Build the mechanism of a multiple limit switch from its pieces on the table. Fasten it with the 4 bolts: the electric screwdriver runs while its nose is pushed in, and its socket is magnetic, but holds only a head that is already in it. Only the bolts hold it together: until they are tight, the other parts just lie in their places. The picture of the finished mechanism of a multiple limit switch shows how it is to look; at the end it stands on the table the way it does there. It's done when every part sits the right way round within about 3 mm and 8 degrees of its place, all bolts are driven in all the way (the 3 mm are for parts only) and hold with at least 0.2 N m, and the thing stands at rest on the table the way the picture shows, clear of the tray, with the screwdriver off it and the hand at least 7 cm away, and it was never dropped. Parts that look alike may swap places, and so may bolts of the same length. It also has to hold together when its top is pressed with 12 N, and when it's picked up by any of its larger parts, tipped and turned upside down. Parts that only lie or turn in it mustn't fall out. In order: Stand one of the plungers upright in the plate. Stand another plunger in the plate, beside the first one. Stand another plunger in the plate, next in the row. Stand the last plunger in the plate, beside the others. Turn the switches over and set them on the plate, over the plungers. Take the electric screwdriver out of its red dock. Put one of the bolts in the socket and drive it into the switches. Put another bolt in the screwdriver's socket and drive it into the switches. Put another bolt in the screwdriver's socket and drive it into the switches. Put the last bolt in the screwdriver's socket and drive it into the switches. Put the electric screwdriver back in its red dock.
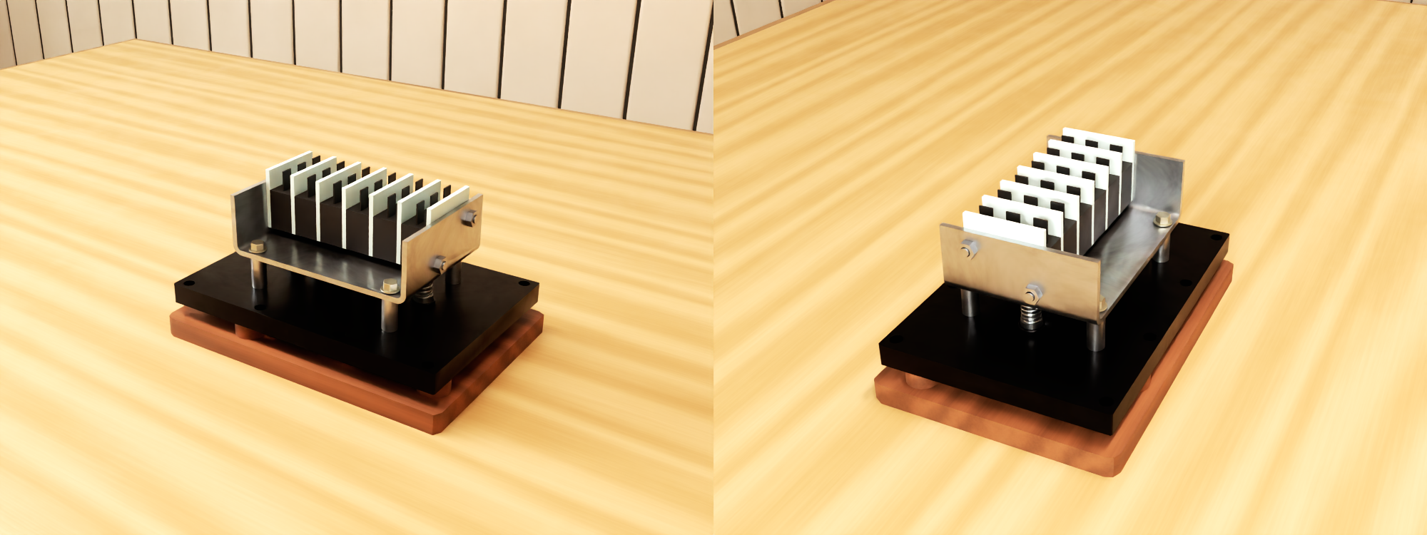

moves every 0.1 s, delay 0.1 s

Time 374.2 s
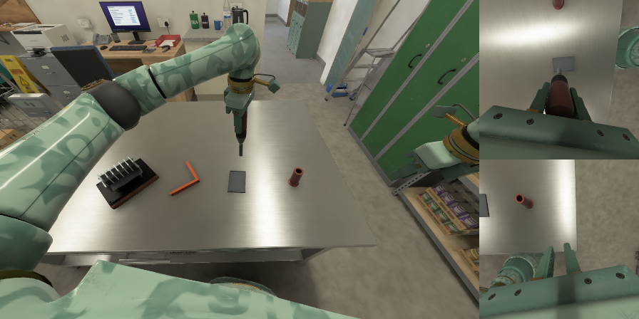C550 R602588307496598520599501517020e631564236 L501585354500600501465501406037e439544319 E510550

B504468479
B505459474
B506454471
B506453469
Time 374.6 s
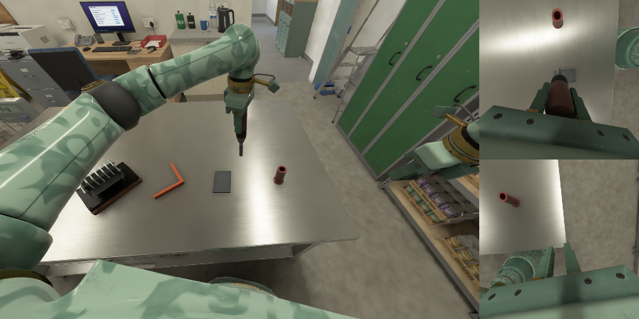C550 R602588307496598520599501517020e631564236 L501585354500600501465501406037e439544319 E510550

B505455471
B505461475
B504470480
B502482488
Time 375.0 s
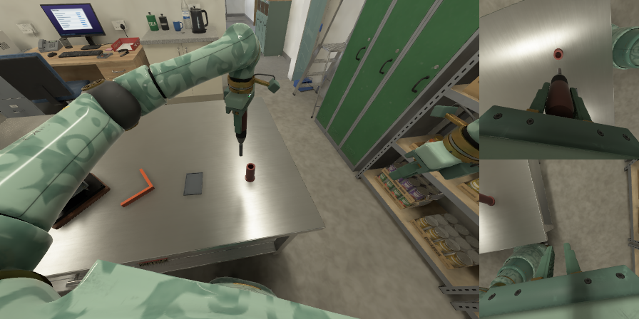C550 R602588307495598520599501517020e632564235 L501585354499600501465500406037e440544319 E510550

hold
hold
hold
hold
